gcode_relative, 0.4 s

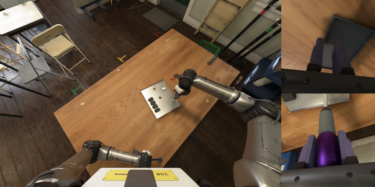R 451 -278 262, -20 -10 -97, 47 -88 -1, 36. L 26 -34 48, -8 -3 -100, -97 22 7, 19. Base. Head 0 69. Camera 216 0 883, 36 0 -93, 0 -100 0

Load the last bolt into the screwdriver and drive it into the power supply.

T1 G91 G1 X0.0 Y0.0 Z0.0 A0.0 B0.0 C0.0 S0.1
T2 G91 G1 X-4.0 Y5.7 Z-0.6 A-5.6 B7.9 C-37.0 S19.4
